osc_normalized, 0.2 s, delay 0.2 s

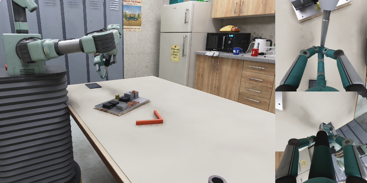R 493 -70 244, 5 61 -79, -40 73 55, 24, tips 0 -23 146, 23 14 146, -9 4 146. L 486 19 127, 0 -48 -88, -83 -48 27, 0, tips 0 5 146, 5 -1 146, -5 -4 146. Base. Camera -10 -1335 421, 48 83 -27, 87 -50 1

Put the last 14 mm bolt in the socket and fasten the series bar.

[0.000, 0.000, 0.000, 0.000, 0.000, 0.000, 0.88, 0.000, 0.000, 0.000, 0.000, 0.000, 0.000, 0.000, 0.000, 0.000, 0.000, -0.009, -0.003, 0.000, 0.000, 0.000, 0.63, 0.000, 0.000, 0.000, 0.000, 0.000, 0.000, 0.000, 0.000, 0.000, 0.000, 0.000, 0.000]
